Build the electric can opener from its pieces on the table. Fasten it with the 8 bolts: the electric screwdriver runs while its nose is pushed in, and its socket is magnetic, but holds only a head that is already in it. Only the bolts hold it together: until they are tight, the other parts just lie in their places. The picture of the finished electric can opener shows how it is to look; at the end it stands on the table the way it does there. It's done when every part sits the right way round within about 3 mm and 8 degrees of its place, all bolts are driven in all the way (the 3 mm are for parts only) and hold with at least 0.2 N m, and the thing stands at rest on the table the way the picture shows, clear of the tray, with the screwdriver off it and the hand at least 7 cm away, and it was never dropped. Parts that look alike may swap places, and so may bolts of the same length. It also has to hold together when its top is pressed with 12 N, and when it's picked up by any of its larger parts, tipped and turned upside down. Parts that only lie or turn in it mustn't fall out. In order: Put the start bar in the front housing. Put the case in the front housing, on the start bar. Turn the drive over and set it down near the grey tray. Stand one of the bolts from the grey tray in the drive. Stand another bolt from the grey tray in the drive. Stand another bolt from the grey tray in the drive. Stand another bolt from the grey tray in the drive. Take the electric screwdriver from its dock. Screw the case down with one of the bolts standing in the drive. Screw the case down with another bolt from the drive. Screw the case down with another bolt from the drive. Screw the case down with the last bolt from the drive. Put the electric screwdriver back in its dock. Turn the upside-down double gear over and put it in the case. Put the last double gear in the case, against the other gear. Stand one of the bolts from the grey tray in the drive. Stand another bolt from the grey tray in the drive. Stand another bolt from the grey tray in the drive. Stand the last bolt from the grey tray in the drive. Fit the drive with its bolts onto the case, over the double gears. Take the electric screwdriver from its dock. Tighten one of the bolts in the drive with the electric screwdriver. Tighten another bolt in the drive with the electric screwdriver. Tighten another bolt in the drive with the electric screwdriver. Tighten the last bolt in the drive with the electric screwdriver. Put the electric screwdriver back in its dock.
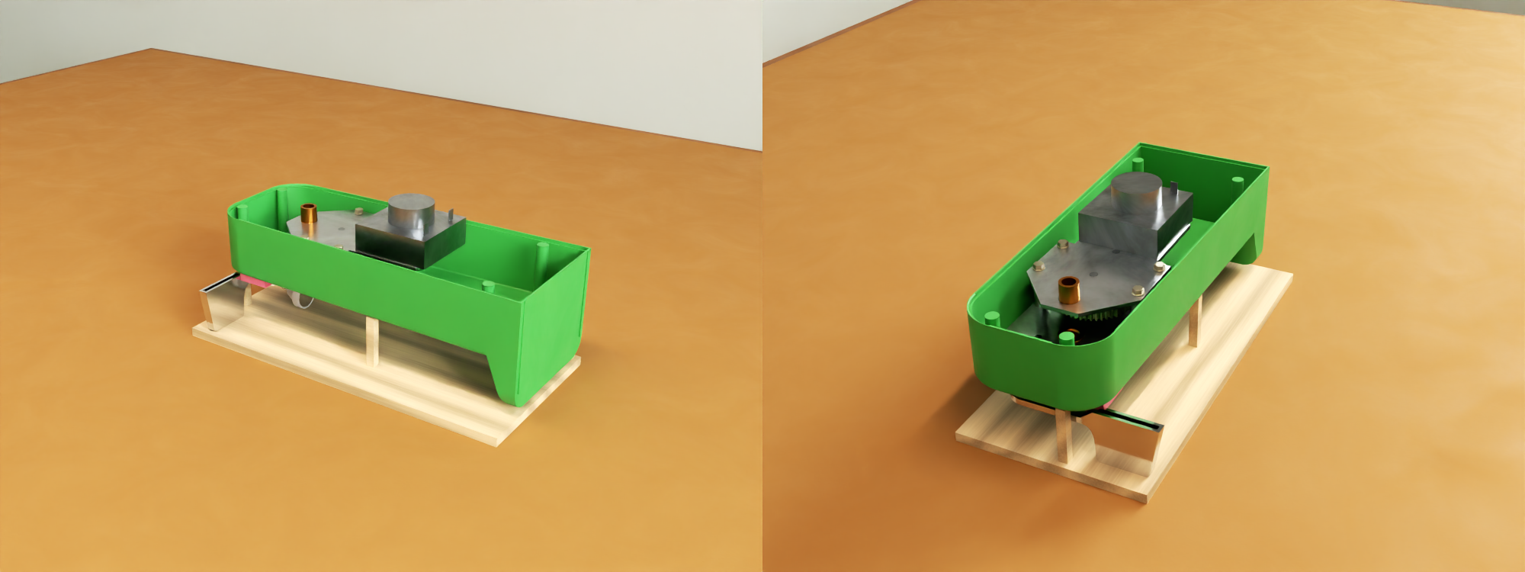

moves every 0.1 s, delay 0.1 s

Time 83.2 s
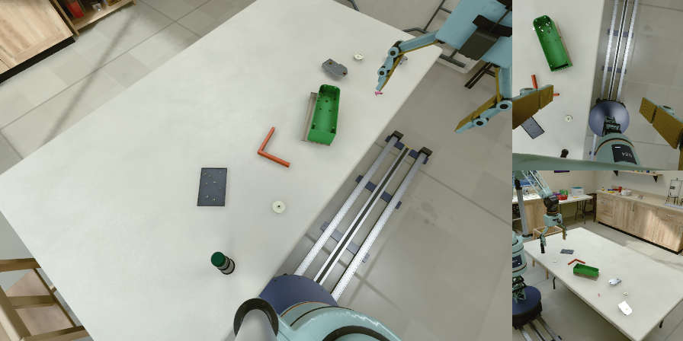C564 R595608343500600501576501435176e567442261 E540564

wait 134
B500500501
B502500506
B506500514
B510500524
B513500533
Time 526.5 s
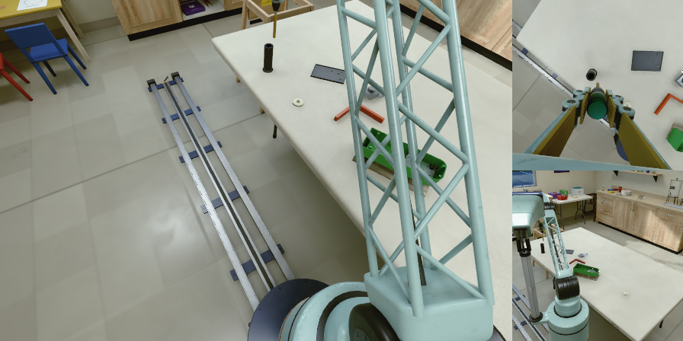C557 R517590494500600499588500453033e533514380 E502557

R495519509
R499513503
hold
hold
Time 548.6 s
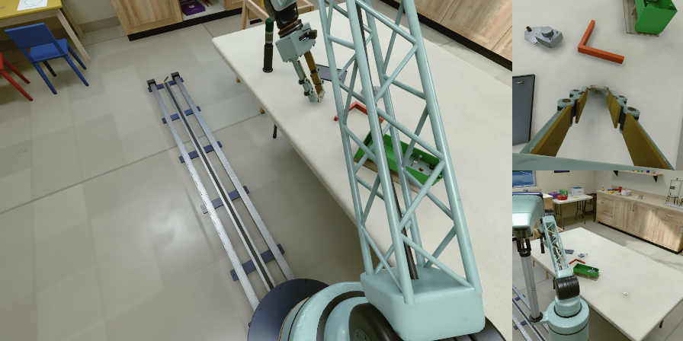C557 R561659447548579462437501422045e534523385 E502557

R497500502506500507500
R499499501508500510500
R499499501509500511500
R500499502509501511500
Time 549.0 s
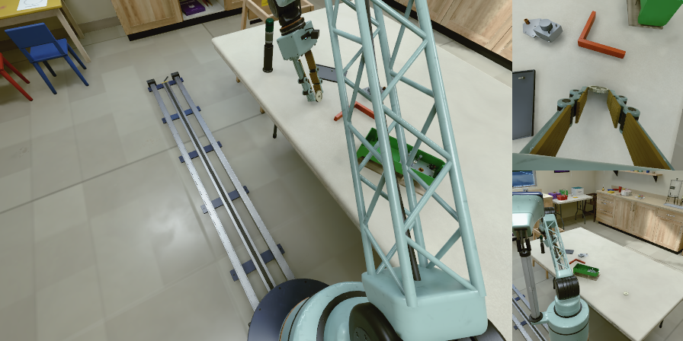C557 R560659448540586468437501422045e538514381 E502557

R499499502508501511500
R500499502508500512500
R499499501509500512500
R500500501509500511500
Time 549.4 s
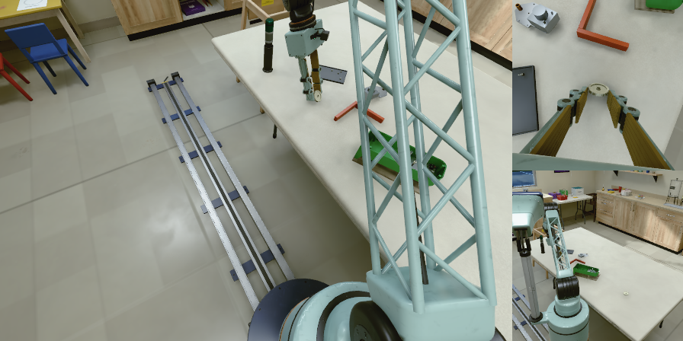C557 R560659449527594478437500422045e545504375 E502557

R499500500508500511500
R499501500508500511500
R499500500508501511500
R499501500508501511500
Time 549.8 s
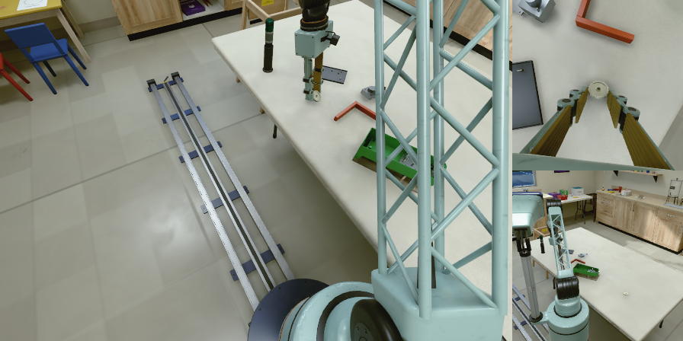C557 R559659449514599490437501422045e551496369 E502557

R500501500508500511500
R500501500506500509500
R498500502503500506500
R496502503
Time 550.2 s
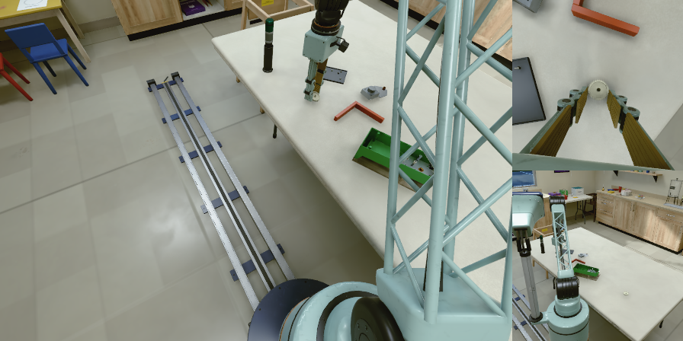C557 R559659449502600500436501423045e556492366 E502557

R495501503
R495502503500500500500
R496501503
R497501502
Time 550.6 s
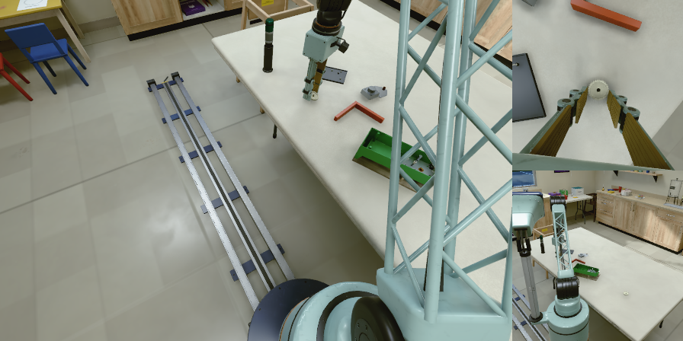C557 R557660450500600499437500423045e556493367 E502557

hold
hold
hold
hold
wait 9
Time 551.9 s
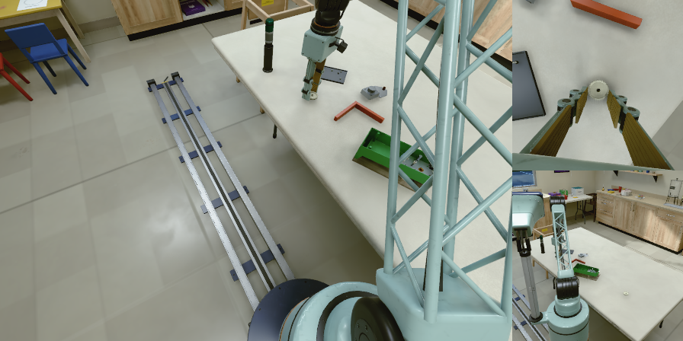C557 R557660451500600499437500423045e555493367 E502557

hold
hold
R500500501500500500513
hold
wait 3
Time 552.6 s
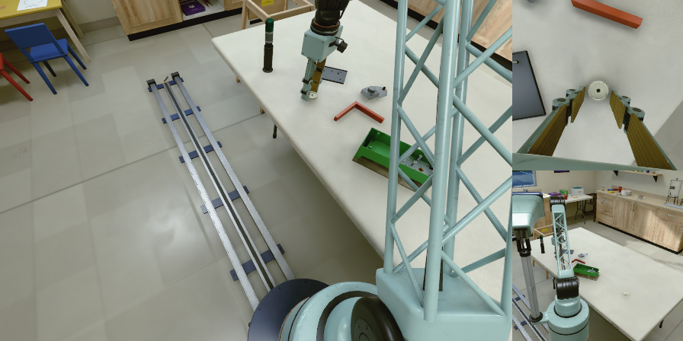C557 R557660451500600499437500423058e555493367 E502557

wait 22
R500499500
R500493499501499502500
R500485499503498504503
R501478499505495509500
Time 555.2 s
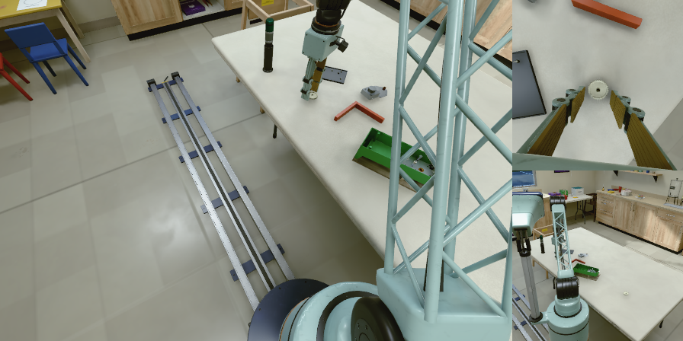C557 R557657451498600501438500422058e557491365 E502557

R501477499507492514500
R503479499509491517494
R503482499509491519500
R504488498509491519500
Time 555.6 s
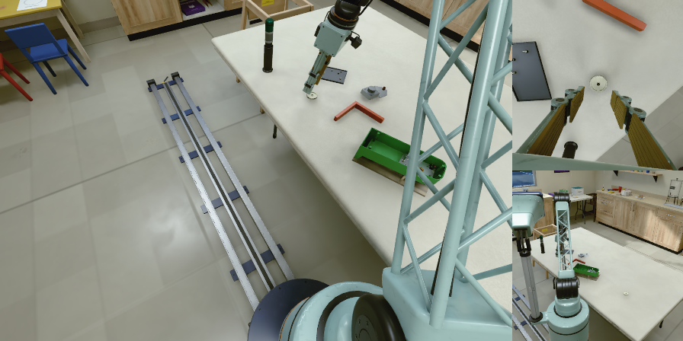C557 R557648450478597511448498415055e567484358 E502557

R505494498509490519500
R505501498510490520500
R505509498509490520500
R504516499509491519500
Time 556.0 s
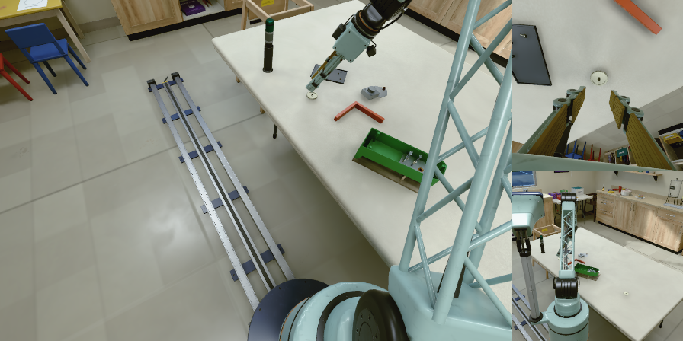C557 R559648449454587518461498408056e581487358 E502557

R502520499508493516500
R501519499506495511500
R500515500503498506500
R500508500
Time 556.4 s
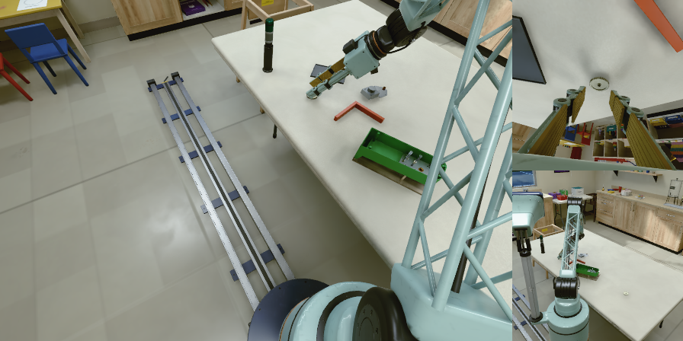C557 R560656449440577520468500405056e590496364 E502557

R501503500500500501500
hold
R500501500
hold
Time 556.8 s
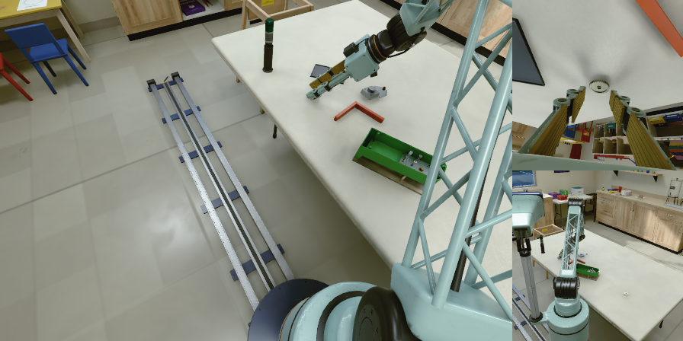C557 R560656449439577520468500405056e591497364 E502557

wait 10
R500502500
R500504499500500500484
R500505499
hold
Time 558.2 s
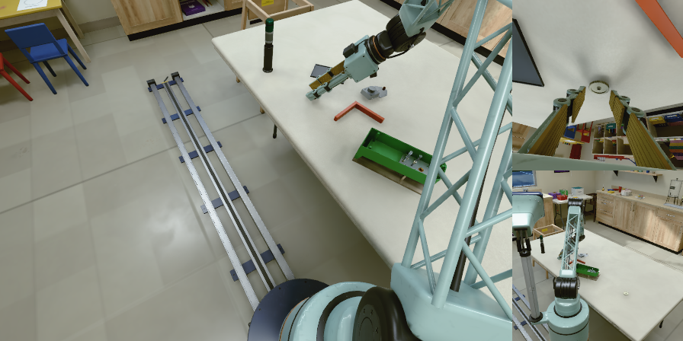C557 R560658449439577520468500405056e591498365 E502557

hold
hold
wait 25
R500499500
R500493500
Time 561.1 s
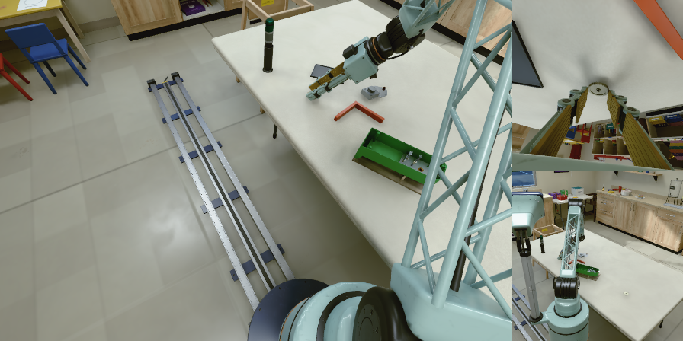C557 R560658449439577520468500405045e591498365 E502557

R500485500
R502474498500498500500
R505466495500495500500
R510460487500489500500
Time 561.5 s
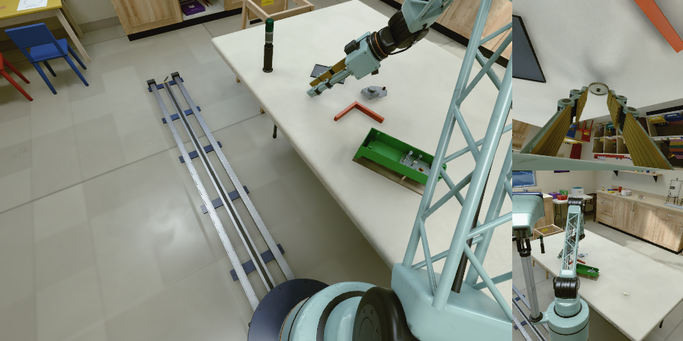C557 R560650448439577520470500405045e590492360 E502557

R514460478499483501500
R520464469499478501500
R524471463498476501500
R527479459498474501500
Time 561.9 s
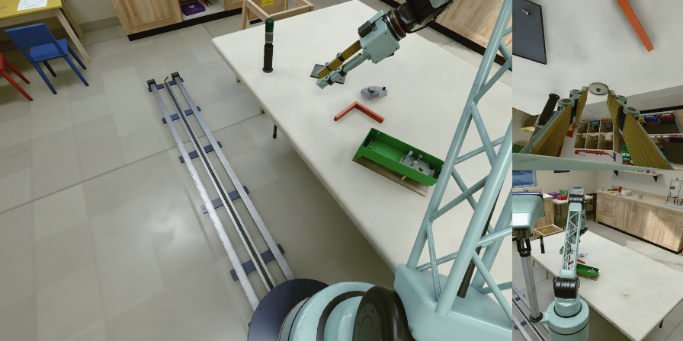C557 R567635439437578506492502400045e593486354 E502557

R528485457498472501500
R530490456497471501500
R530493456497471501500
R530497455497471500500
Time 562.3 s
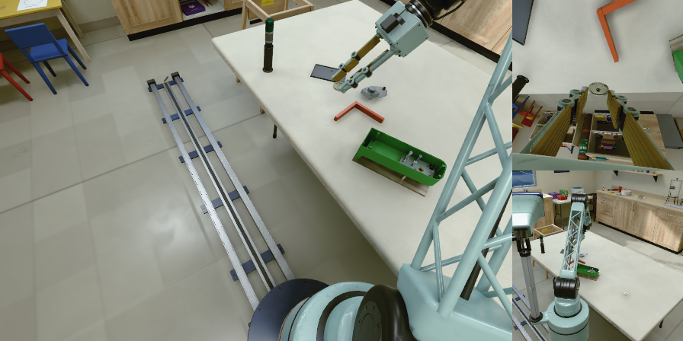C557 R579628421439577484528502404045e598486352 E502557

R530499455498470500500
R530500454498470500500
R529501454497471499500
R529502454497472498500
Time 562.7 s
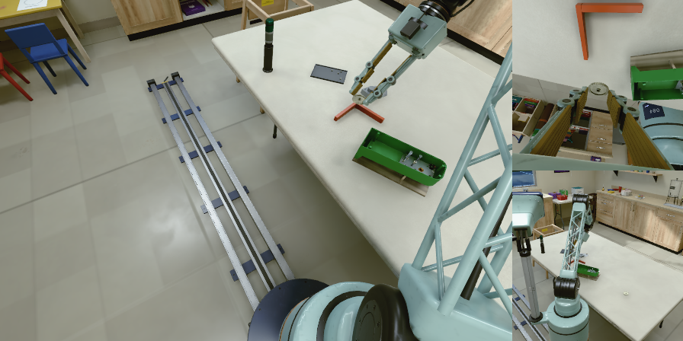C557 R591628403449577462563503422045e599487352 E502557

R531503454498472498500
R531504454498472499500
R530506454498474498500
R530508456499475498500
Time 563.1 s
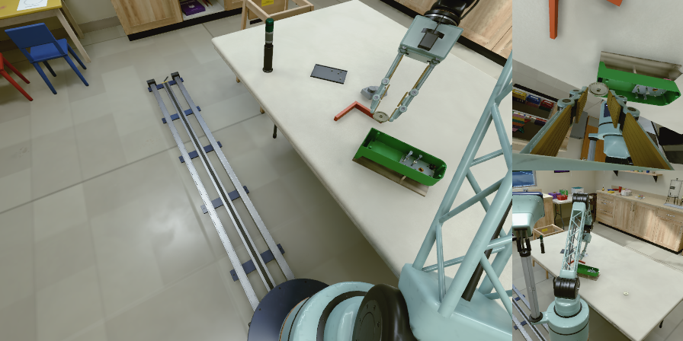C557 R603629384466577446586503450045e598484349 E502557

R531508458499476498500
R529508460499479498500
R527508461499482498500
R522508466499487498500
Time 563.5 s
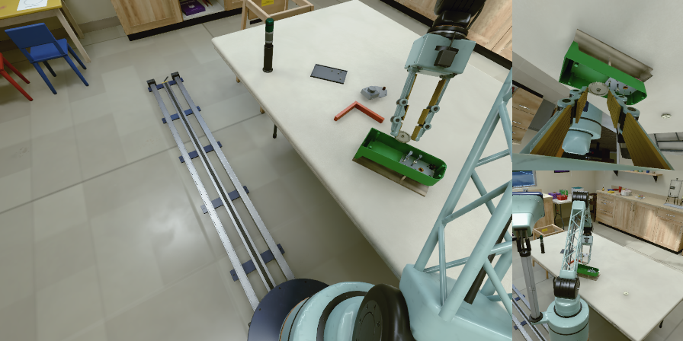C557 R615633367483577439597502477045e598480345 E502557

R518507473500492498500
R513506481
R509504487499498499500
R505503494
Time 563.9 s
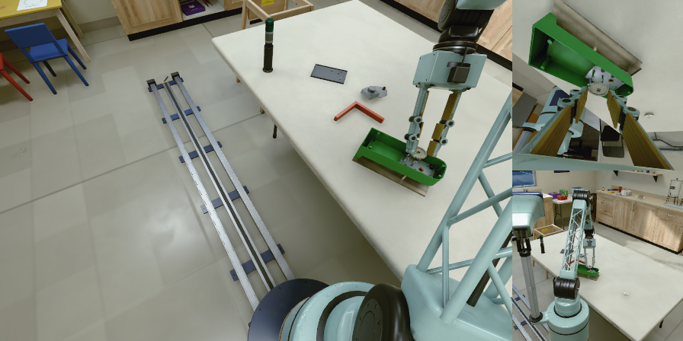C557 R622635357490577437599501486045e599478342 E502557

hold
hold
hold
hold
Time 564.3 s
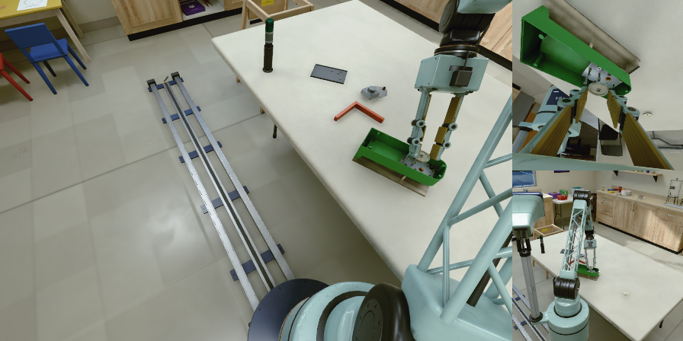C557 R623636356491577437599500487045e599478343 E502557

hold
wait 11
R500503500
R500507500501500501500
R499508500
